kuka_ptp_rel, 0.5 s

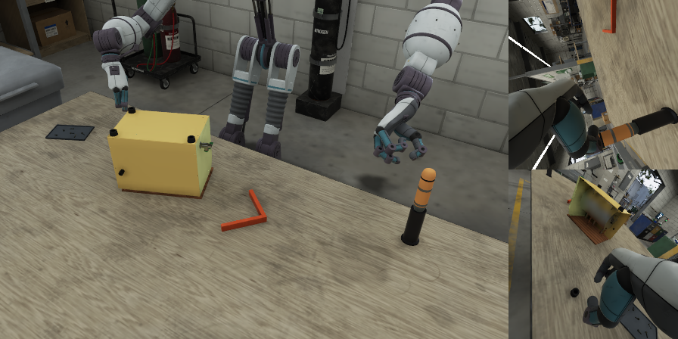R joints 14 44 -9 118 55 -67 -18, 536 -274 70, 0 0 -100, 73 68 0, 20, tips 24 30 133, 26 86 135, 9 54 92. L joints 73 95 -91 97 -63 -18 80, 616 770 223, 64 66 -39, -72 70 0, 16, tips 24 -33 133, 25 -84 135, 8 -54 93. Torso joints 523. Base. Camera 1609 871 856, -71 -39 -58, -48 88 0

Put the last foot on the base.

R: PTP_REL {A1 -1.49, A2 -1.70, A3 -0.97, A4 -0.83, A5 -2.26, A6 1.79, A7 -0.89}
R: GRIP(19.7)
L: PTP_REL {A1 0.08, A2 0.10, A3 0.10, A4 0.11, A5 0.11, A6 0.04, A7 -0.11}
L: GRIP(16.3)
